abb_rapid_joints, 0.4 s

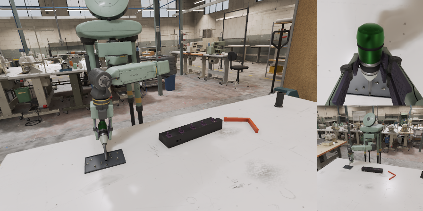R joints -37 97 88 111 74 87 109, 635 -171 67, -13 -9 -99, 4 99 -10, 37. Torso joints 602. Base. Camera 1355 -198 429, -87 35 -34, 39 92 -6
MoveAbsJ [-37.1,97.4,87.8,110.5,73.7,86.6,109.4], vmax, fine, tool0;
g_MoveTo 36.6;
Set_torso [602.1];
Set_base [0.0,0.0,0.0];

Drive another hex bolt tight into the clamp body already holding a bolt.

MoveAbsJ [-38.1,95.9,87.8,109.7,74.2,85.4,111.5], vmax, fine, tool0;
g_MoveTo 20.3;
Set_base [0.1,0.0,0.0];
